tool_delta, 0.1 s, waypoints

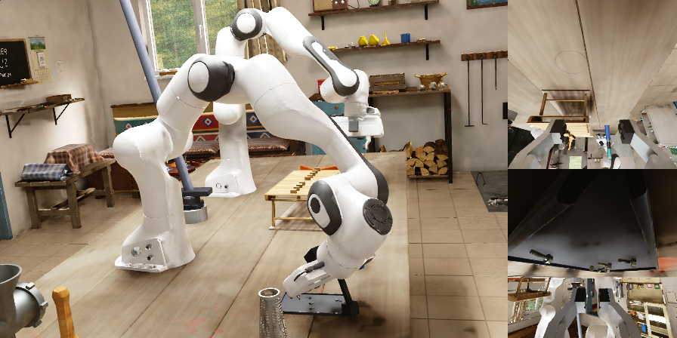R 80 536 1195, -43 70 57, -80 0 -60, 14. L 335 415 2103, -15 91 -39, 94 0 -35, 60. Camera 579, -2 22 98, 100 9 0

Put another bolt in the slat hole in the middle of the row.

R500500513500500500495 L500500500
